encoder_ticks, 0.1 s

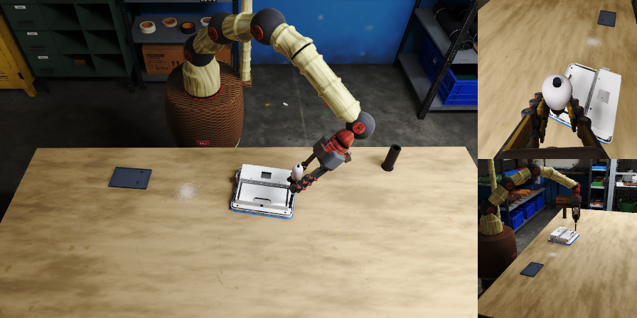R joints -44 44 13 62 -34 84 128, 619 354 926, 17 -62 -77, -96 -28 2, 29. Torso joints 124. Base. Camera 1373 171 1893, -66 0 -75, 0 100 0
1546,2546,2195,2749,1661,3008,3502,29,124,0,0,2048

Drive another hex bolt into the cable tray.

1546,2547,2197,2750,1661,3006,3504,0,124,0,0,2048
